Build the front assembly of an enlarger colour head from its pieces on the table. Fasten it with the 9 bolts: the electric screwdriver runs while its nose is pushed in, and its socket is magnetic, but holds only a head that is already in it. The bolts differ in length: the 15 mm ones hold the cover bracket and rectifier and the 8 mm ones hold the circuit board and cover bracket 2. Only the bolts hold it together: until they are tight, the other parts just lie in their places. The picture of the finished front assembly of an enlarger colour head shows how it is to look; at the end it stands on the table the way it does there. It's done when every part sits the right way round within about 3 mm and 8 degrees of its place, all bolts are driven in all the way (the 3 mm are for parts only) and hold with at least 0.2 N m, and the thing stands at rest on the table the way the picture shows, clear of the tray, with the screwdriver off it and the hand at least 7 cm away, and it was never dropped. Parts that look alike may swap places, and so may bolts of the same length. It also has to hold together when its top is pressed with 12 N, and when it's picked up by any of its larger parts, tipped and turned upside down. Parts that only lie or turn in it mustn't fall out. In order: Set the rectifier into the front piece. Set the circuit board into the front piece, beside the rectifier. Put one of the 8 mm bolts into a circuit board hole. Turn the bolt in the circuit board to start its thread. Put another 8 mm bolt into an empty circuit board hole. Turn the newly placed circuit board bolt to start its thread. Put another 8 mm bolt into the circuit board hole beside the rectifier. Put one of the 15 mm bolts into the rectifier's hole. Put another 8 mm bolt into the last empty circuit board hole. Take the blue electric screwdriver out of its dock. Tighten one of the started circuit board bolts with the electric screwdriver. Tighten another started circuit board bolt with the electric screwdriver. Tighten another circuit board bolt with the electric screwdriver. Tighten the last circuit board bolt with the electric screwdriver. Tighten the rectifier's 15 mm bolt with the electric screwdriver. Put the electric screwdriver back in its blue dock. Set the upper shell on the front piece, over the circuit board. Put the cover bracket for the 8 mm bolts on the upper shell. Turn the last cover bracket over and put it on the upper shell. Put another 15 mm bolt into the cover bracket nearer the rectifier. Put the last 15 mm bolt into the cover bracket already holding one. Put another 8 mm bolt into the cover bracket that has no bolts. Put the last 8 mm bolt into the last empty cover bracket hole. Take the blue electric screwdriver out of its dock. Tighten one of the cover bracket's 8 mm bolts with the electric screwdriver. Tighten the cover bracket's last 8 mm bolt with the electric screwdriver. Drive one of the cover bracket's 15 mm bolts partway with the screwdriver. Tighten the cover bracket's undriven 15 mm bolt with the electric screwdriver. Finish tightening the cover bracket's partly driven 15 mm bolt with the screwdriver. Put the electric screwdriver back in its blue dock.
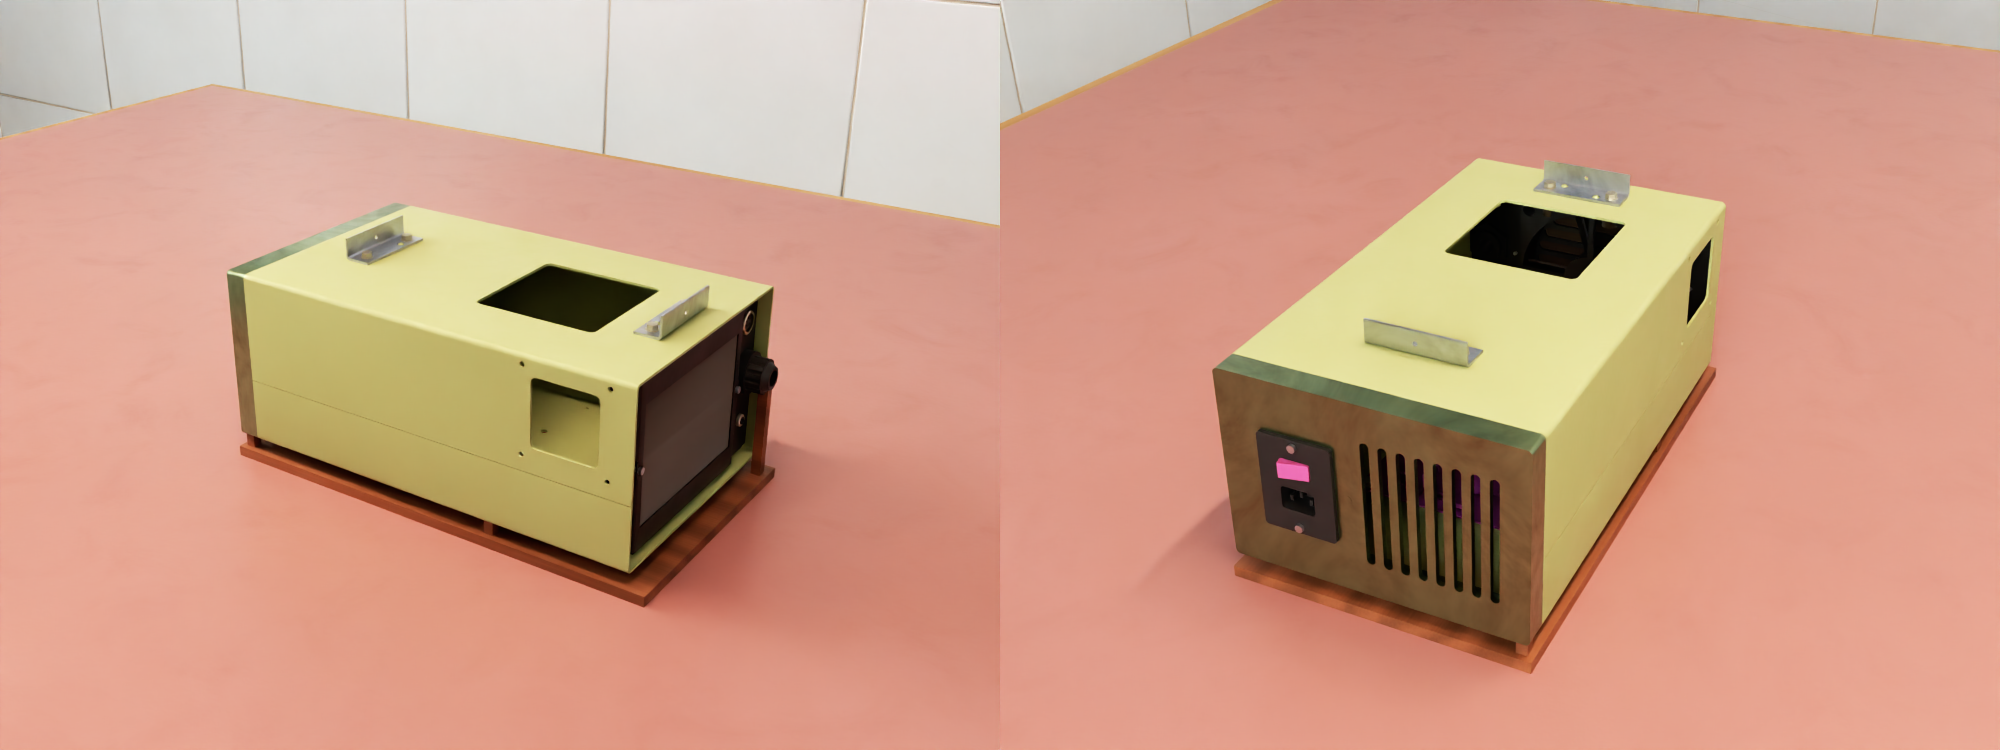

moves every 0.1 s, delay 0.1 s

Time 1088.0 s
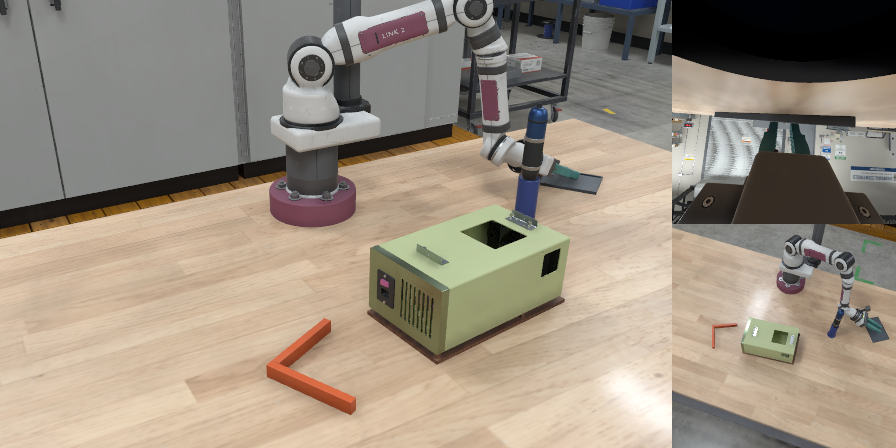C526 R627643604577540549447499585017

hold
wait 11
R500501500500501500483
hold
hold
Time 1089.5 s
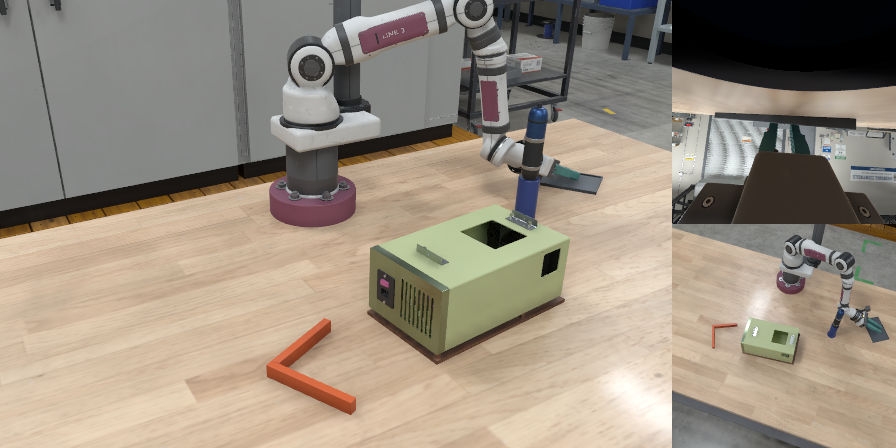C526 R627643604578539549447499585008

hold
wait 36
R500499500
R500494500
R500486499
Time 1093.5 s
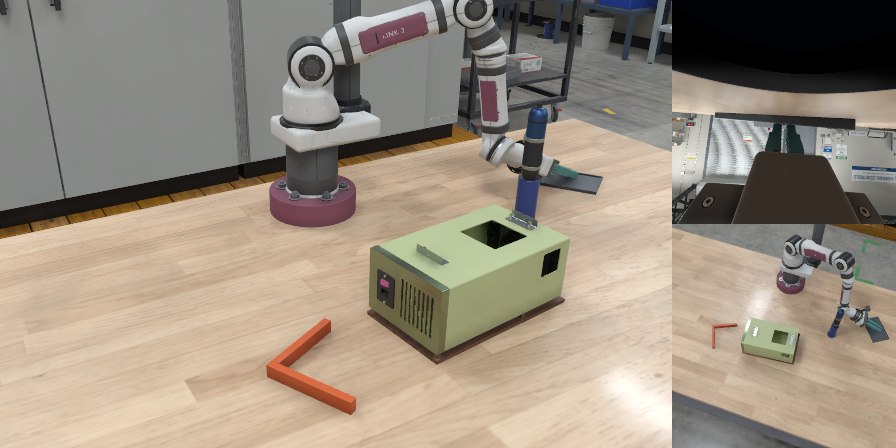C526 R627642604578539549447499585006

R497479498499500501500
R494473495498499502500
R487467490497499504500
R482463485496499506500
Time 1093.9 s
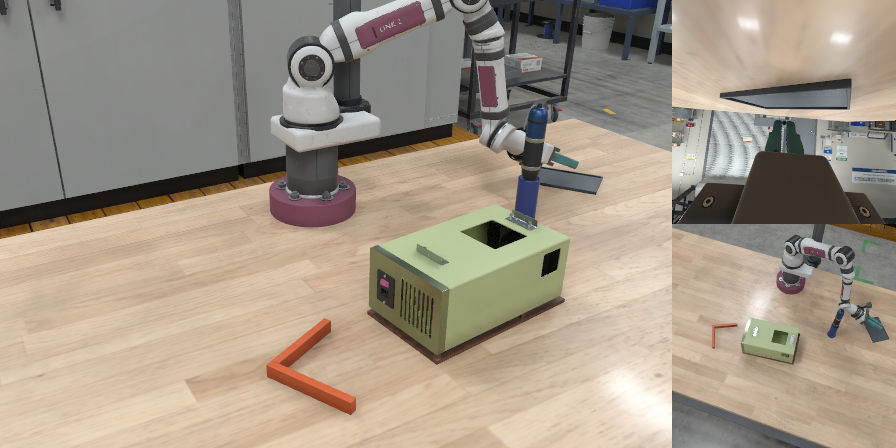C526 R625633602577542548447500585006

R481460480495499507500
R482459475495498507500
R481459472495498506500
R481460470495498506500
